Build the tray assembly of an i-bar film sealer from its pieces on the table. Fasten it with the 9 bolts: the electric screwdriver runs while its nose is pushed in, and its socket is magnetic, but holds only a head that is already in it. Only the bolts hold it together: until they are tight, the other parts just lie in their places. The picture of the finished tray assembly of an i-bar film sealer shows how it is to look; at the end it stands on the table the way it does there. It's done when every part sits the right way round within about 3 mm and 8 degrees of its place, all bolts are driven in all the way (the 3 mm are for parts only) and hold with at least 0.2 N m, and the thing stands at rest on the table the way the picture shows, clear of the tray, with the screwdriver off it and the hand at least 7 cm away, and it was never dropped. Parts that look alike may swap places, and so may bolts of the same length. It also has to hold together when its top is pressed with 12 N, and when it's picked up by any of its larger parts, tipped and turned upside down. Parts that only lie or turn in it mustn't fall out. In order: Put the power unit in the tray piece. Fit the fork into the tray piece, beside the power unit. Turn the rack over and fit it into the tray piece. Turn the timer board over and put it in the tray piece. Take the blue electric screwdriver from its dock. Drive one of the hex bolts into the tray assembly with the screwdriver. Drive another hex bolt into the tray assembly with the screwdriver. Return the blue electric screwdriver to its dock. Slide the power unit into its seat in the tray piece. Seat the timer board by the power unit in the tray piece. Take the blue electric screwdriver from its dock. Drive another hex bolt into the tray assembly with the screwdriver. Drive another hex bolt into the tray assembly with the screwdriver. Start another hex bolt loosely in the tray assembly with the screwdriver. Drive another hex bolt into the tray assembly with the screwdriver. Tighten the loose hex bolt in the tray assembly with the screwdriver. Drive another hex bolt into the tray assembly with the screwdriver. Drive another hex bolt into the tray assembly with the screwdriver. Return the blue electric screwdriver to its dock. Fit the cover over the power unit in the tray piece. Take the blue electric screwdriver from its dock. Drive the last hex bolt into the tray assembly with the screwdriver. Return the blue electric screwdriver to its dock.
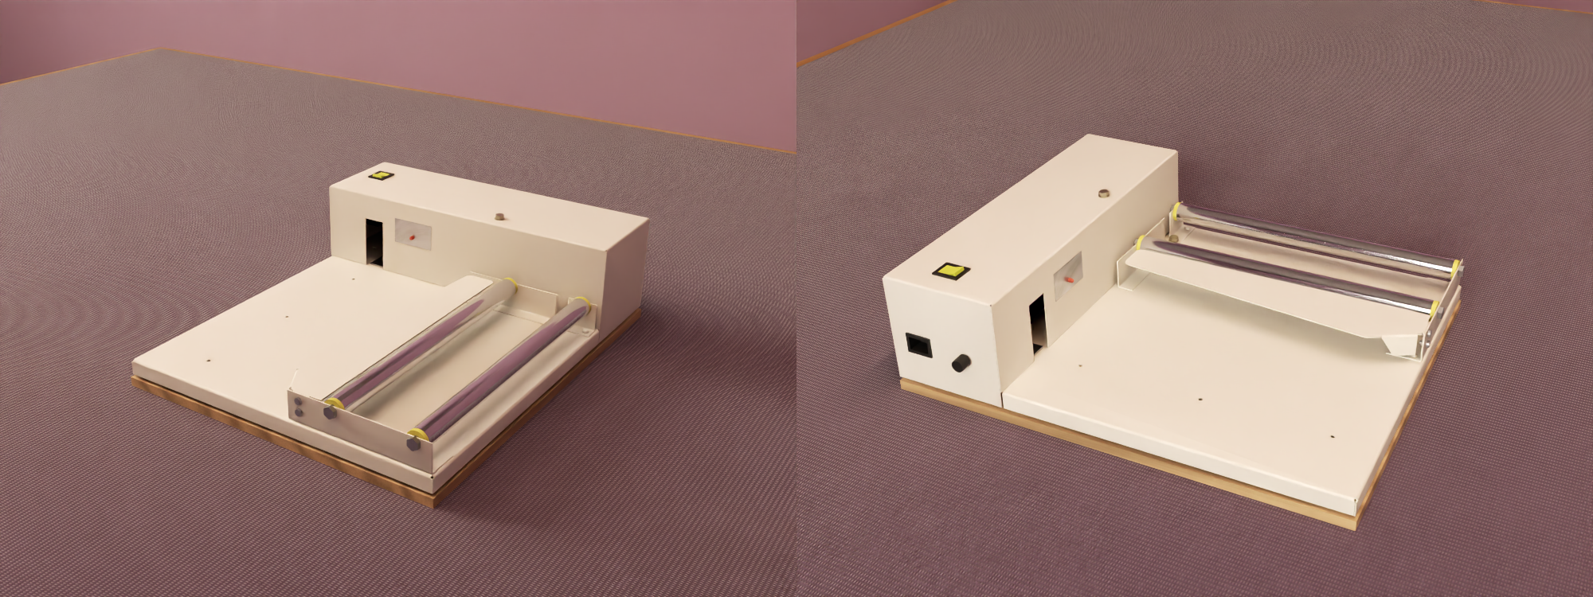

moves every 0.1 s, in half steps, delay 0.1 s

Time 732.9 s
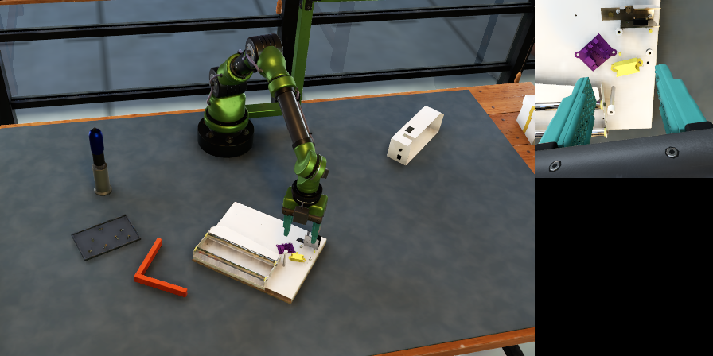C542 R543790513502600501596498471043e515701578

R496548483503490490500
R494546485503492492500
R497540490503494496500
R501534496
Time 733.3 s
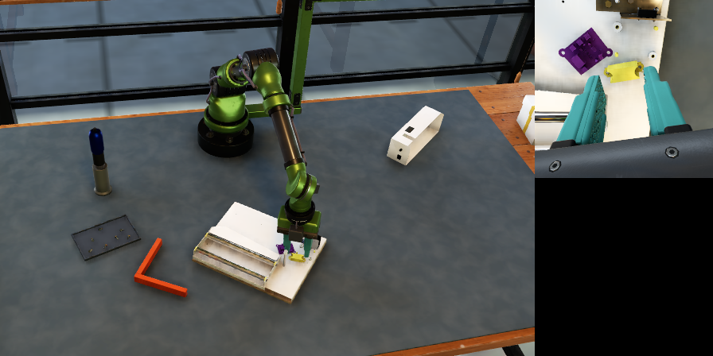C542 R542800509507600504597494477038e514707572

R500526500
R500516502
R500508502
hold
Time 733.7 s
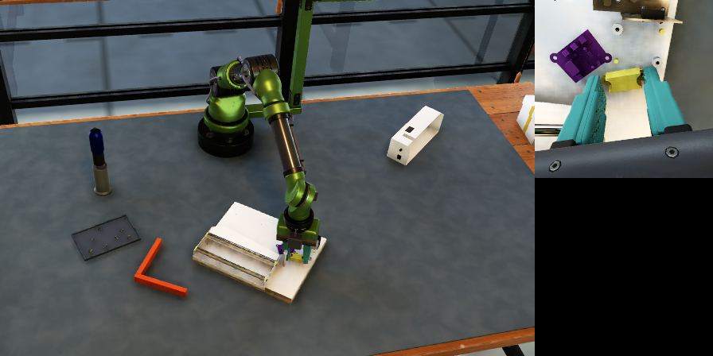C542 R542804510507600504597494477038e514709571

hold
R500500500500500498463
hold
R500500500500500500500
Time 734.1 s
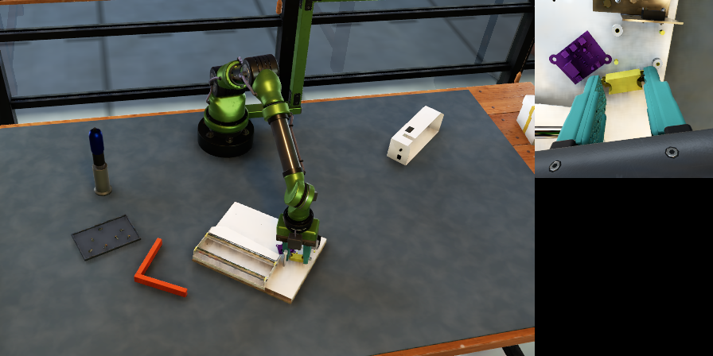C542 R542804510508600504597493477035e514709571

hold
hold
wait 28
R500498500
R500494502
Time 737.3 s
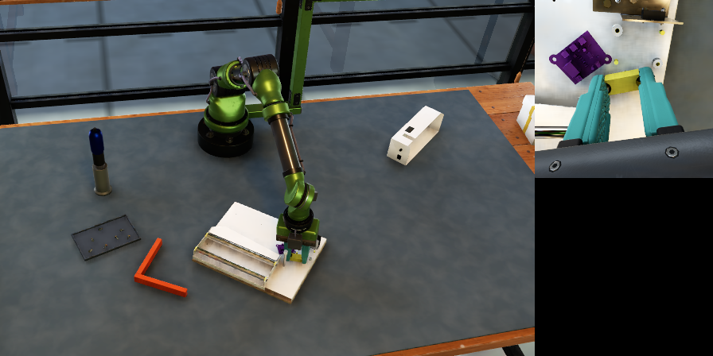C542 R542804510508600504597493477030e514709571

R502490500500502500500
R502490498500504502500
R504492499497512504500
R506496499497518506500
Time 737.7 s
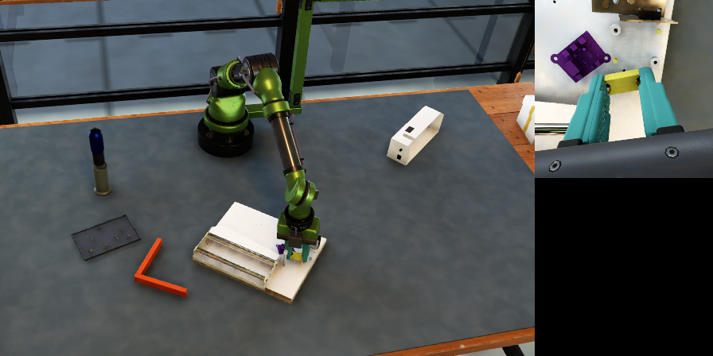C542 R542802510507600504597494475030e515708572

R510498499497522508500
R510498497495524507500
R508500497495520507500
R504502499497516506500
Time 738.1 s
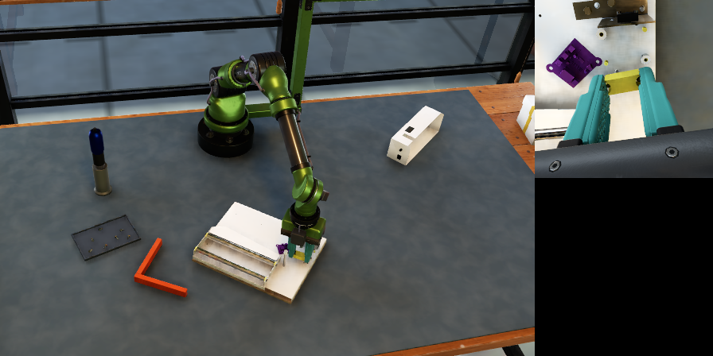C542 R544801509502600500591498459030e519708574

hold
R502500500
hold
hold
hold
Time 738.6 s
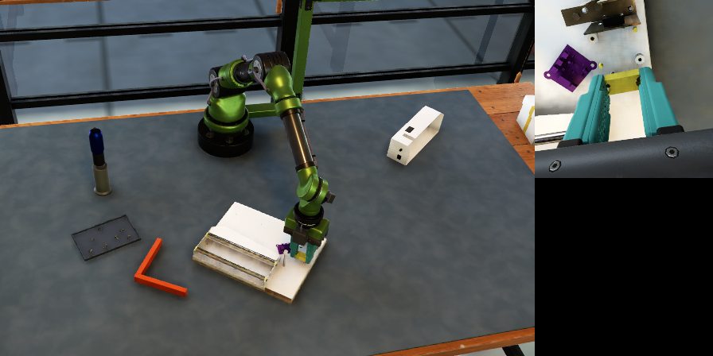C542 R545801509500600499589499454030e520708574

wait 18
R500502500
R500504500
R500504500
R500504500
R500506500
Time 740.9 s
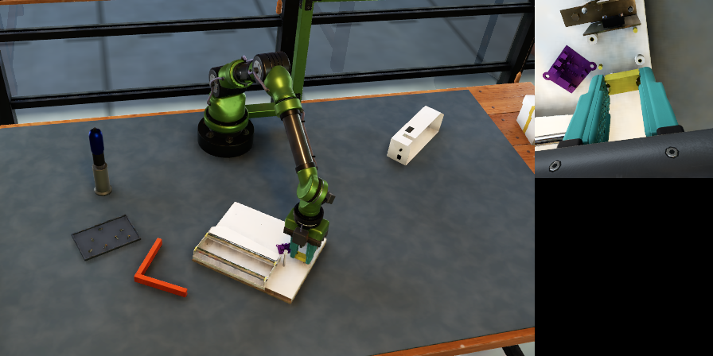C542 R545802509500600499589499454030e520708574

hold
R498504500
R498504500
R500504500
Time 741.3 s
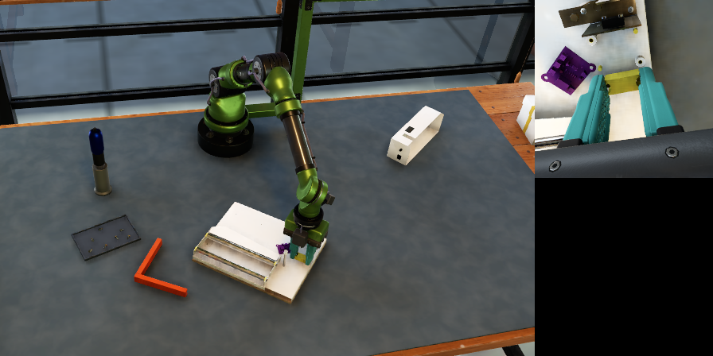C542 R545803509500600499589499454030e520709573

R502502500
hold
R500500502
hold
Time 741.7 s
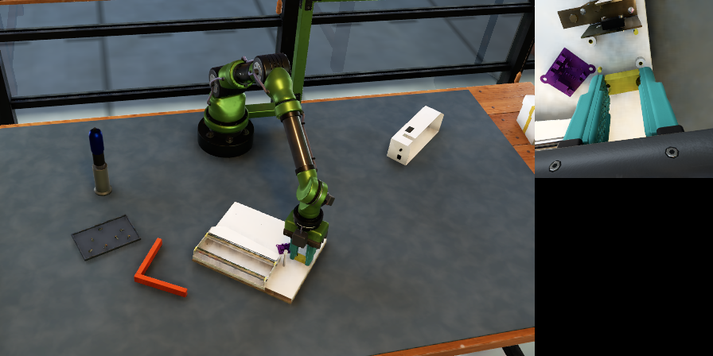C542 R545804509500600499589499454030e520709573

R498500502
R498500500
R498502498
hold
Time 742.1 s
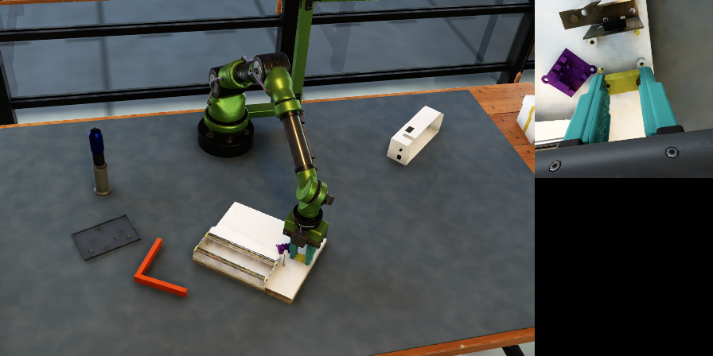C542 R545803509501600499589499454030e520709573

R500502500
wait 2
R502502502
R500504500
R500504500
hold
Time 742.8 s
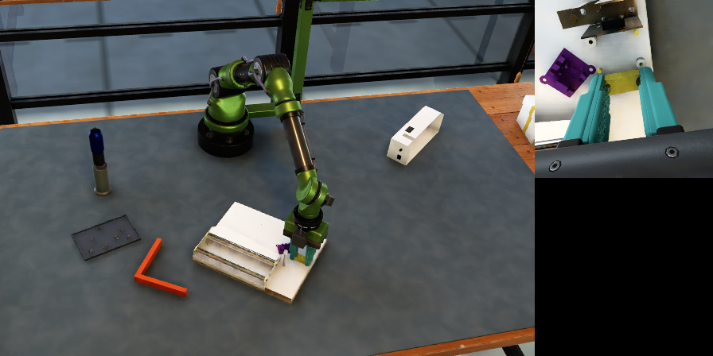C542 R545804509500600499589499454030e520709573

hold
R500502500
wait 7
R500502500500502500514
R500502500500502500506
R500502500500500500500
hold
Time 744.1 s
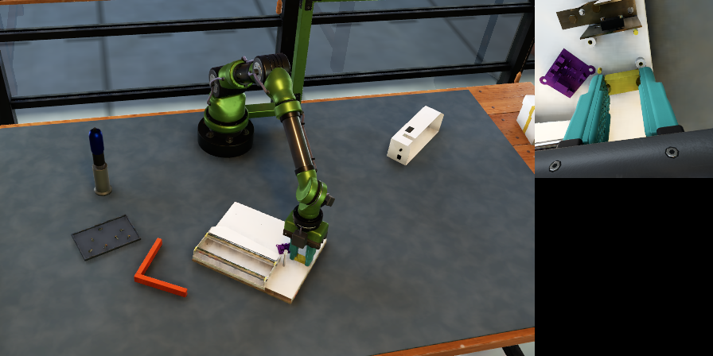C542 R545804509500600499589499454044e520709573

hold
hold
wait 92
R500496500
R500488500
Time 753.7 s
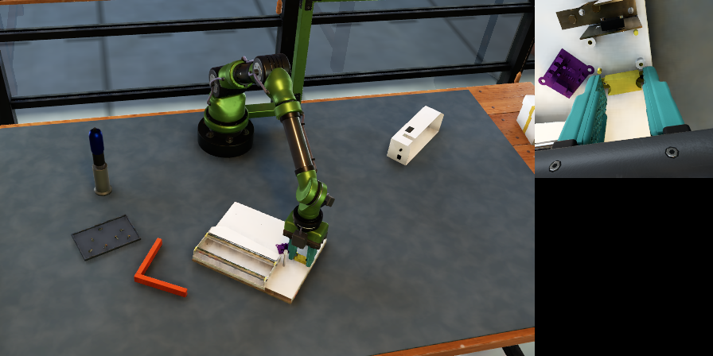C542 R545804509500600499589499454036e520709573

R500478500
R500468500500498500500
R498460502502494500487
R493458507504486501500
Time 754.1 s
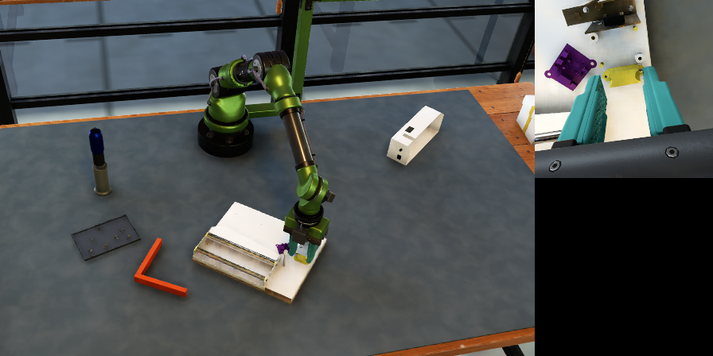C542 R545798509500600499589499455036e520706575

R486466514506478501500
R479476519510466501500
R472484524512458502500
R470488528512452500500
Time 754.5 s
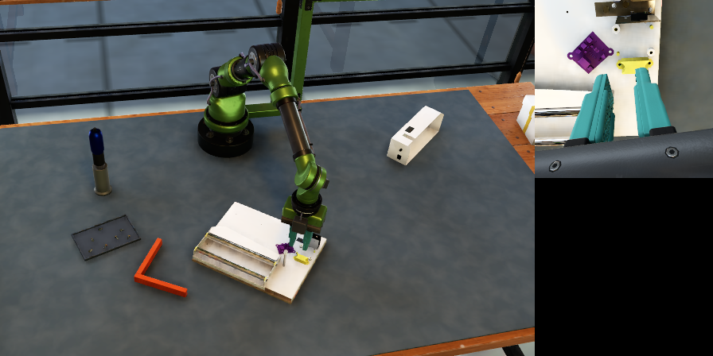C542 R541792513499600504597502474023e516703577

R471492530514450498500
R472494528514454498500
R476496525510464497500
R483498518508474497500
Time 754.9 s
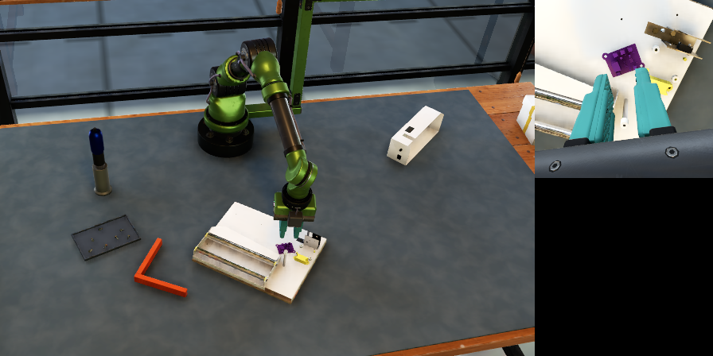C542 R535790519497599514600502510023e511701577

R490498511506482499500
hold
hold
R500500500500500500500
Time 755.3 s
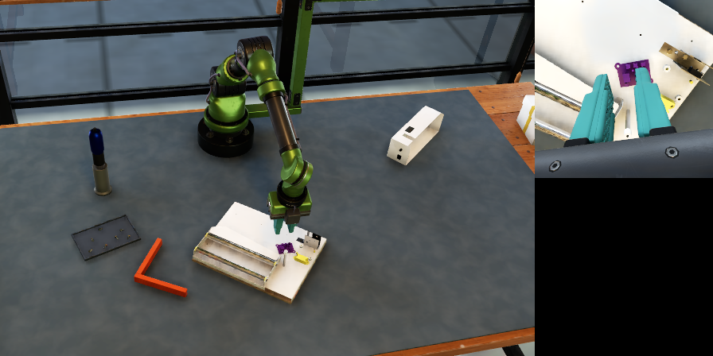C542 R533790521496599516598500520023e510701577

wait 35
R500508498e493504493
R501520496
R501530492
R501536492
R501538494
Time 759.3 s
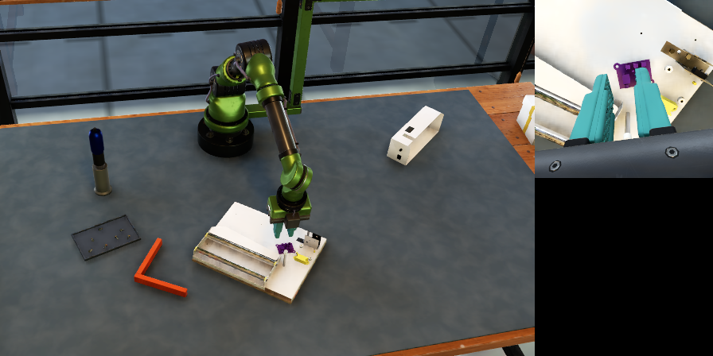C542 R533795520496599517598500520023e510704574

R503536496
R502530500
R500524502
R497518504
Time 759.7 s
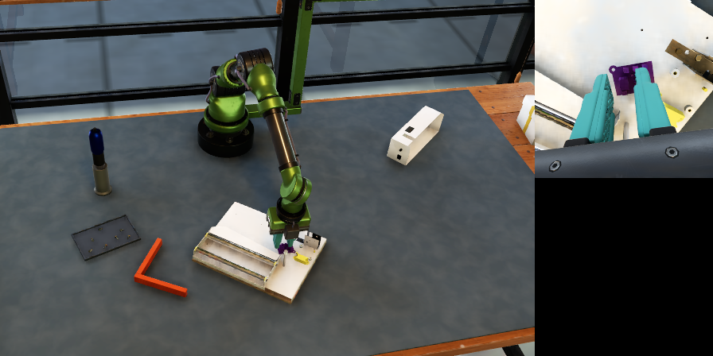C542 R533802519496599517598500520023e511707572

R498512502
R500506502
hold
R500502502500500500477
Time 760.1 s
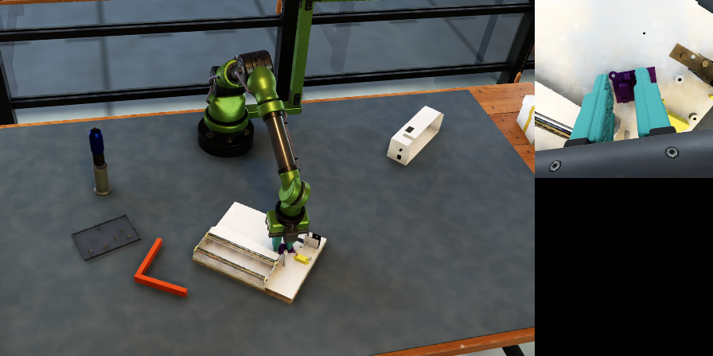C542 R533804519496599516598500520023e511707572

hold
hold
R500502500
hold
hold
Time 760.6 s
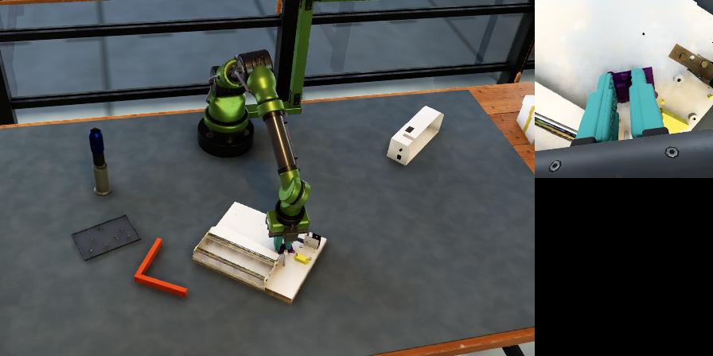C542 R533804520497599516598500520008e511707572

hold
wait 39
R500494500
R502486500500502500500
R506478499500508500500
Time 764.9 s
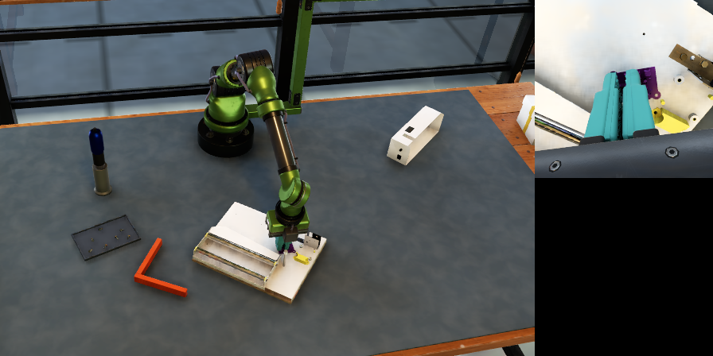C542 R533803520497599516598500520007e511706572

R510474497500516500500
R518472499498526500500
R526474500498536500500
R533476497500544500500
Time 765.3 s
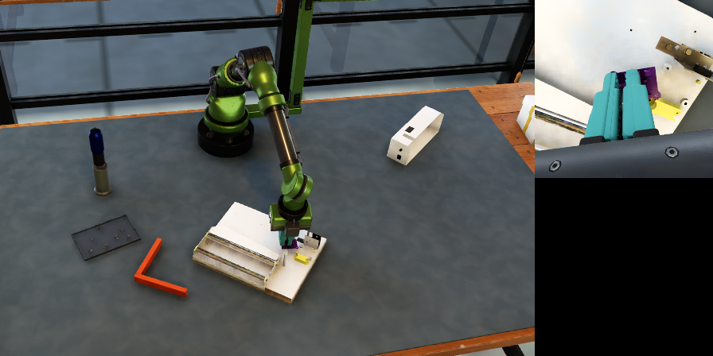C542 R536797519499599516600500505007e512704574

R535480495500550498500
R533486495500548498500
R529492496502544498500
R523502497502534500500
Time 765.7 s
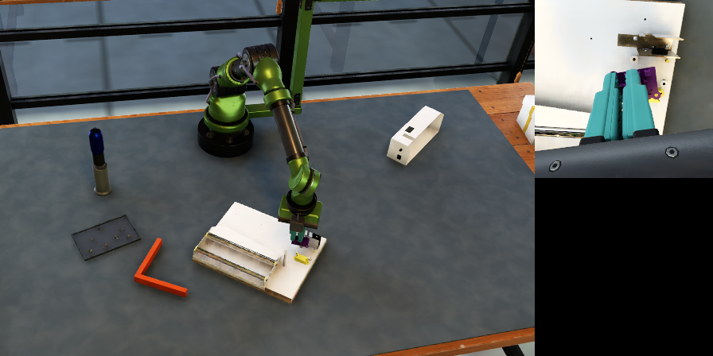C542 R544793518506599516595499469007e515705575

R514512498500522500500
R506522499500512498500
R502526500
R500522500500502500500
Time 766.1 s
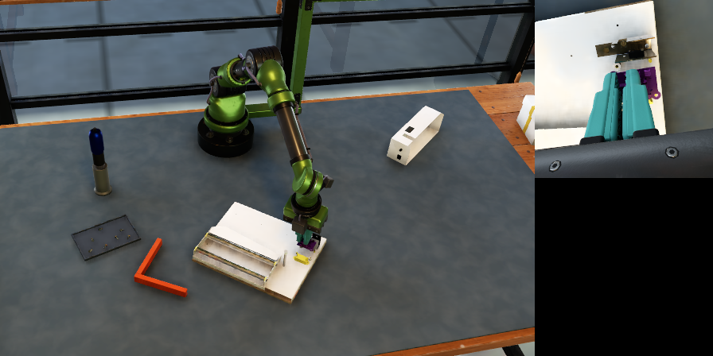C542 R546797518509598515589499455007e516706574

R502516502
hold
hold
R500500500
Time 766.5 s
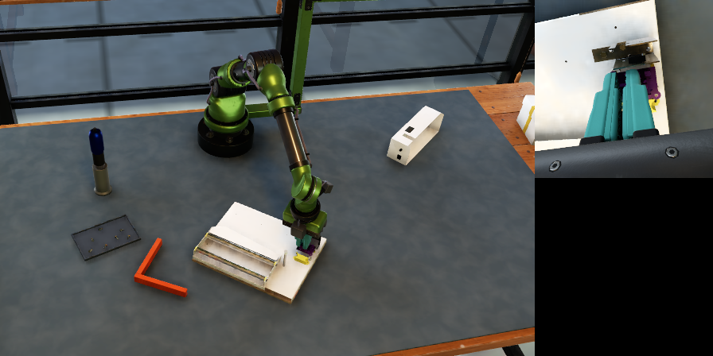C542 R547800518509598515589499454007e516707573

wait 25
R500502500
R500506500
R500510500
R500512500
R500510500
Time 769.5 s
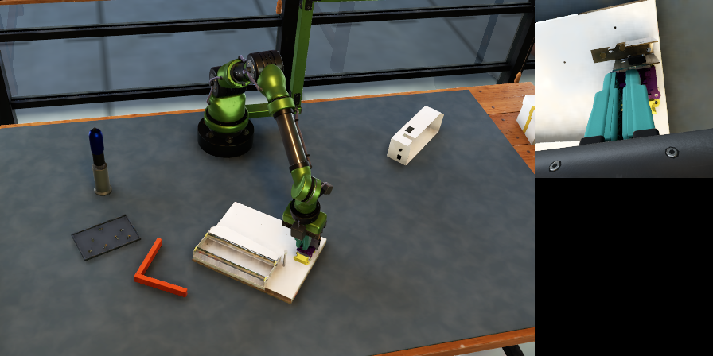C542 R547801518509598515589499454007e516708573

R500508498
hold
R500502500
hold
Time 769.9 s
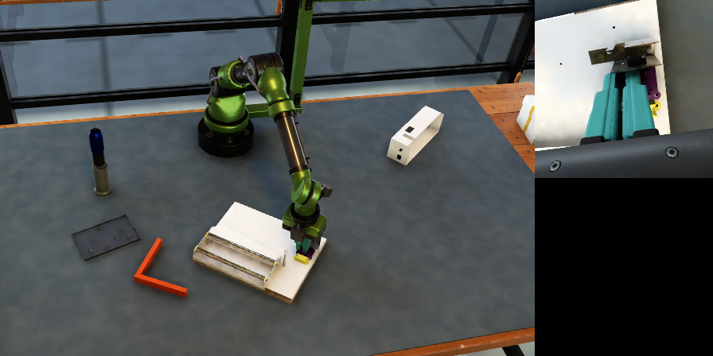C542 R547803518509598515589499454007e517708572

hold
R500500500
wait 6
R500500500500500500514
R500500500500500500507
hold
hold
hold
